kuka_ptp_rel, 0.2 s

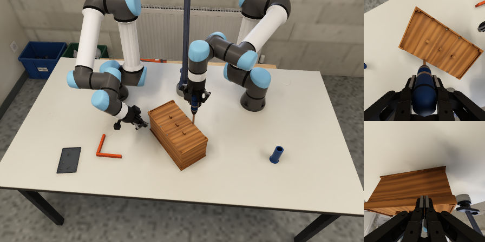R joints -1 -5 122 100 60 58, 411 -173 176, -24 51 -83, -89 -45 -1, 2. L joints 32 -6 102 96 90 10, 369 71 311, 2 -1 -100, -38 -93 0, 34. Camera 1195 72 1197, -62 -5 -78, -8 100 0

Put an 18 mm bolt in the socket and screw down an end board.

R: PTP_REL {A1 2.59, A2 0.43, A3 -0.49, A4 -1.06, A5 -4.68, A6 1.77}
R: GRIP(0.2)
L: PTP_REL {A1 0.09, A2 0.13, A3 -0.12, A4 0.00, A5 0.00, A6 0.08}
L: GRIP(24.0)
